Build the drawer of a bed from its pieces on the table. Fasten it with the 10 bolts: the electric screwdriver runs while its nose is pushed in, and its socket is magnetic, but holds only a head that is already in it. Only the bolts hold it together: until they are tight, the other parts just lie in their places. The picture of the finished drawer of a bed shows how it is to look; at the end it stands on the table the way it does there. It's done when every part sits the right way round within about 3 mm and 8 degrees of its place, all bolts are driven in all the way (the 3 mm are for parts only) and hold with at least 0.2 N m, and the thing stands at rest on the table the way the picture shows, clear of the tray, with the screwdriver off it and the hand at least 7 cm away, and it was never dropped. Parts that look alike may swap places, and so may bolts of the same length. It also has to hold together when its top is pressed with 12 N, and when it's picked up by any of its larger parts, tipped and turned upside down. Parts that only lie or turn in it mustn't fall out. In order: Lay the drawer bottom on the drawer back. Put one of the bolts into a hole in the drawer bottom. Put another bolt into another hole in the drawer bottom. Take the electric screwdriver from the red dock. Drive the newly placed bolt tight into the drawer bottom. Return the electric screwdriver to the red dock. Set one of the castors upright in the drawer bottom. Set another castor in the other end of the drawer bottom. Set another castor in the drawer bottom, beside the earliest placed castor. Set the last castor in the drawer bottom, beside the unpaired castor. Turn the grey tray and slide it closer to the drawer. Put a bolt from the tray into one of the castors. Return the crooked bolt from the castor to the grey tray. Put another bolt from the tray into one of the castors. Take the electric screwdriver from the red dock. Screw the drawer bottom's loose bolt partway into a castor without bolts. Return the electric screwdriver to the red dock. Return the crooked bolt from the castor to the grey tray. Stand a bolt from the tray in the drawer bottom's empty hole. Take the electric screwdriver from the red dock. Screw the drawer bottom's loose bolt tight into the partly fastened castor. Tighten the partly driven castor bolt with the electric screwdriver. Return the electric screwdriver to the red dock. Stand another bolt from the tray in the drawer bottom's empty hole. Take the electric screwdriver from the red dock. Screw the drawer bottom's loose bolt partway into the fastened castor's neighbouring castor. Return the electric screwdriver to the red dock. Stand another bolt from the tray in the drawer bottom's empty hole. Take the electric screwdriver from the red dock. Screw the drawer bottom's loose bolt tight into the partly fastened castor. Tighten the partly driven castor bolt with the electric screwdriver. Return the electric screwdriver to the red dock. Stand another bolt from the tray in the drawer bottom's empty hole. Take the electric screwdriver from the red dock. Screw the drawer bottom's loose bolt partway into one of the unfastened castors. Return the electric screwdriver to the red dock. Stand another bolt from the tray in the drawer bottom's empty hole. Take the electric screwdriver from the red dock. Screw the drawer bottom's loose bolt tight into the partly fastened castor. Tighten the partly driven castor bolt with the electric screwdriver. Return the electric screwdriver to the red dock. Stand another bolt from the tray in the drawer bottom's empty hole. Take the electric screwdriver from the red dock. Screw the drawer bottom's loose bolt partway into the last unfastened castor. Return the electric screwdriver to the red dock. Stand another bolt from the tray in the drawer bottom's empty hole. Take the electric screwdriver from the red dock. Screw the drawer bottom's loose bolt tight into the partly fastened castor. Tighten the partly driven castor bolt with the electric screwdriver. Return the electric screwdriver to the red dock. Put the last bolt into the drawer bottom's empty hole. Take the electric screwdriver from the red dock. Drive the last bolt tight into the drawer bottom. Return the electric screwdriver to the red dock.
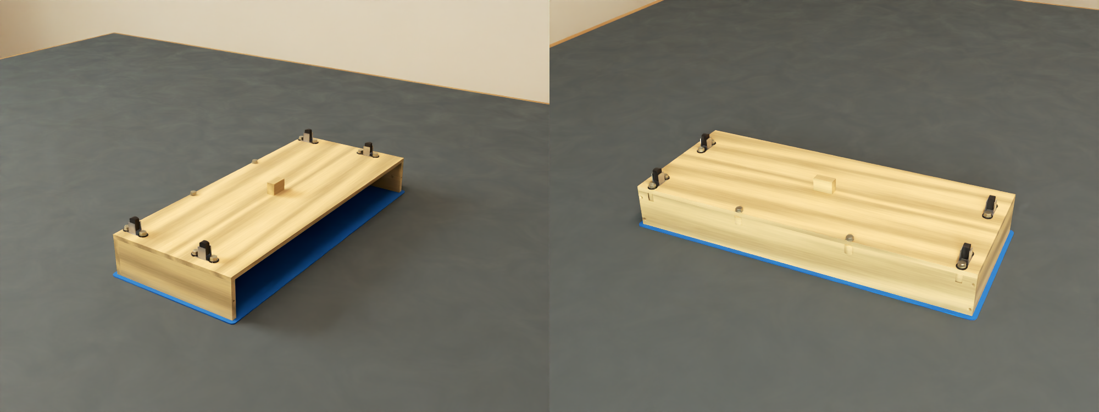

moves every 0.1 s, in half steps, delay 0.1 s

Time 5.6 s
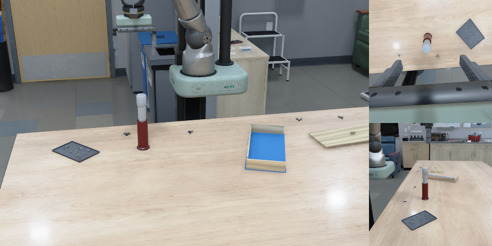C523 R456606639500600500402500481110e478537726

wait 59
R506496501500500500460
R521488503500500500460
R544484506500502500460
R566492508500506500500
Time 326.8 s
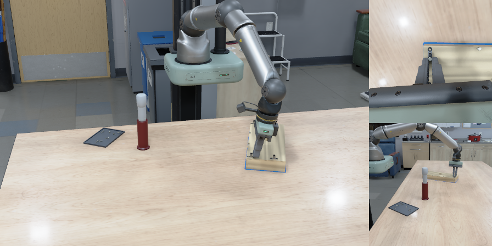C523 R556683606481598503507498600006e537578675

R497504497
R499506498
hold
hold
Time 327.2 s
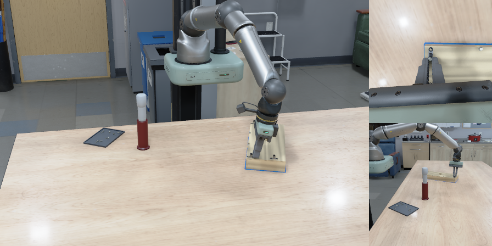C523 R556683606481598504507498600006e537579675

hold
hold
hold
hold
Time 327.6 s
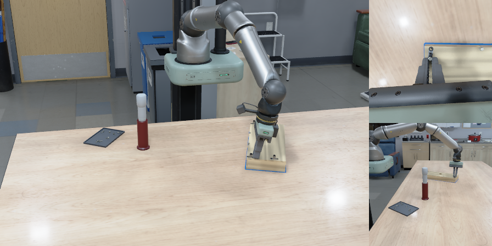C523 R556684605481598503507498600006e537579675

hold
R501500502
R503498503
R501498504
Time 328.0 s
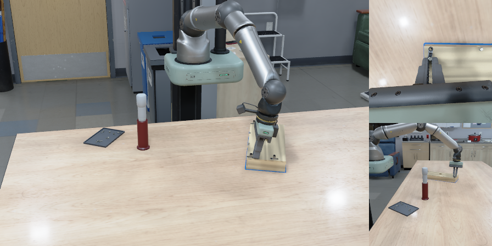C523 R556684606481598503507498600006e537579675

R501500504
R498502501
hold
R497500497
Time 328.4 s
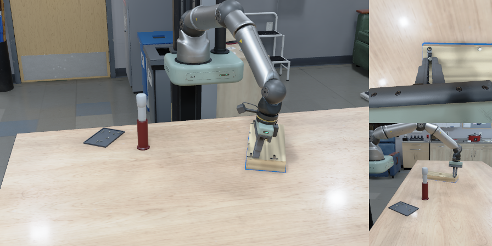C523 R556684606481598503507498600006e537578675

hold
hold
hold
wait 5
R500500500500508500500
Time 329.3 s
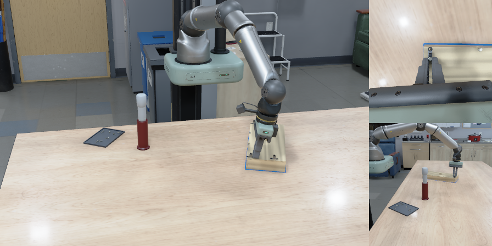C523 R556684606481598503507498600006e537578675

R500500500500520500500
R499502498501528502500
R499502498501532502500
R499502498500524500500
